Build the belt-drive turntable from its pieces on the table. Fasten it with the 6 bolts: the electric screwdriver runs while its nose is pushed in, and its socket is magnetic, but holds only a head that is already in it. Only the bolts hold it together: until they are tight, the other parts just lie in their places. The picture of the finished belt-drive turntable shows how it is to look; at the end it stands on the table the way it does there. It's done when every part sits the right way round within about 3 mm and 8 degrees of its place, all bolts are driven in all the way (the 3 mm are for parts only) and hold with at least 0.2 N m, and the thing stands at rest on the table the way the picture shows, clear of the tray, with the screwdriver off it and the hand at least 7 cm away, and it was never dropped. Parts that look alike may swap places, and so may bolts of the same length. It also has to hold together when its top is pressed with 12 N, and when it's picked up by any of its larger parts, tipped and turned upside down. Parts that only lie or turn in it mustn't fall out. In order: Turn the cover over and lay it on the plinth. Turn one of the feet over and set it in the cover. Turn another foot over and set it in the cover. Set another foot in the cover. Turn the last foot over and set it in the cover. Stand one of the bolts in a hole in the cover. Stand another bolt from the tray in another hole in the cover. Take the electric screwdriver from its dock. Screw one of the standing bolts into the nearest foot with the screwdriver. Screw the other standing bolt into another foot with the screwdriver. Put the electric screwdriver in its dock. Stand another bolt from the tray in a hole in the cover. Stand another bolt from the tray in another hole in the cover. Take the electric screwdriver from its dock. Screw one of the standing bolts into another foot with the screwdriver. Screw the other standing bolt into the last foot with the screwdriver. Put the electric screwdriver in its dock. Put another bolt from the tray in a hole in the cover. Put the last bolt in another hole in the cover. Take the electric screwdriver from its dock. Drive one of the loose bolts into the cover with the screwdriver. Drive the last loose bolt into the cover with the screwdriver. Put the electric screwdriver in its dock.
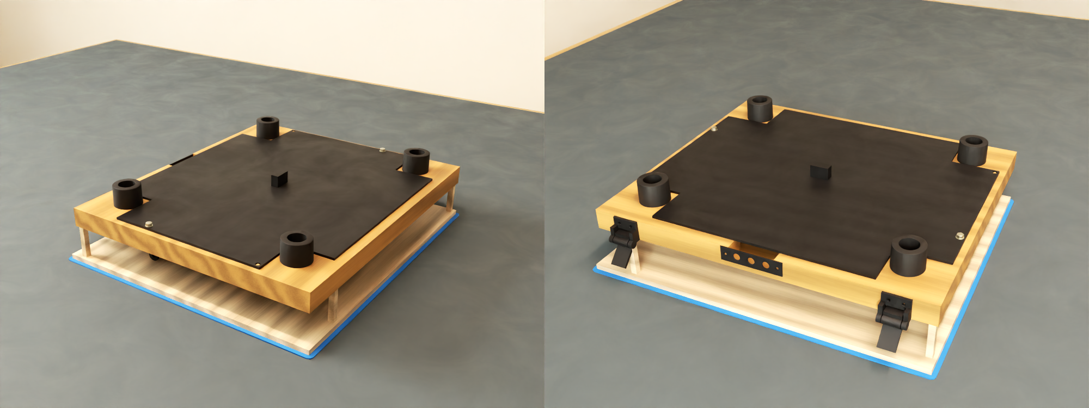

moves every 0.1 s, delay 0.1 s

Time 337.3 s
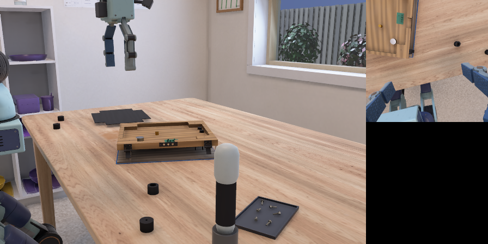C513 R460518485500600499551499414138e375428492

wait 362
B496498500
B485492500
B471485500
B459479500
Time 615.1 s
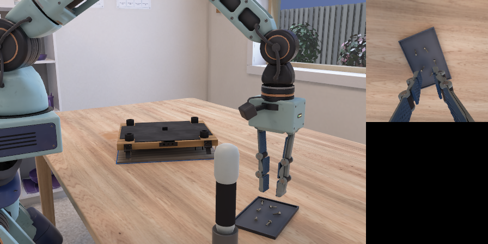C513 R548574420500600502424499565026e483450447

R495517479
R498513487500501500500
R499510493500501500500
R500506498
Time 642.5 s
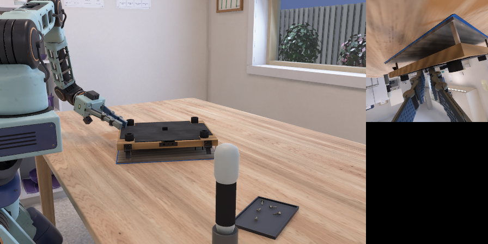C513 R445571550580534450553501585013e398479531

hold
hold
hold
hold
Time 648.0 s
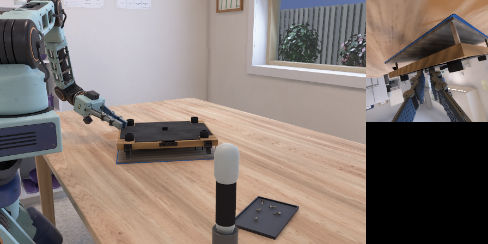C513 R445571550580534450553501585013e398479531

R501491499
R503482498501500500500
R507477495503501500500
R511477491505502500500
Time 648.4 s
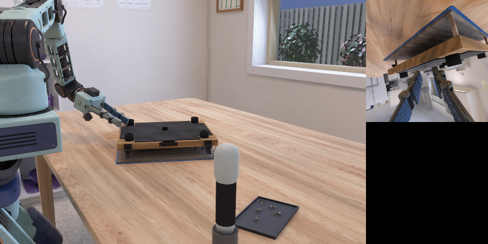C513 R445567550580535450553500585026e398475529

R518479484508503501500
R525481476512504501500
R533484470515506502500
R537489468516507503500
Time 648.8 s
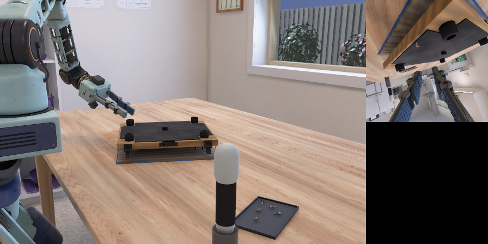C513 R453558543577542452556490582026e403459523

R540495467516508503500
R542499466516509502500
R540500466516509502500
R538499467516509503500
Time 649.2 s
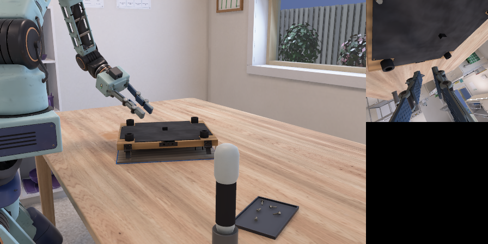C513 R470555528570556456566474571026e413442512

R537498464516510504500
R538498461516510504500
R536499462515510504500
R533500464514511504500
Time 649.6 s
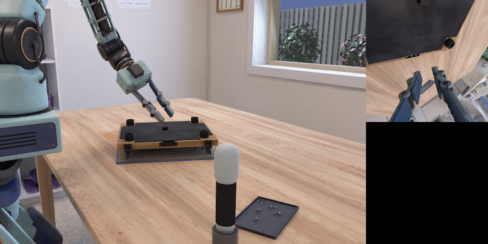C513 R487555512561570462576462552026e423431499

R533501463514512504500
R533502461514512504500
R530502461513512504500
R529501460513513505500
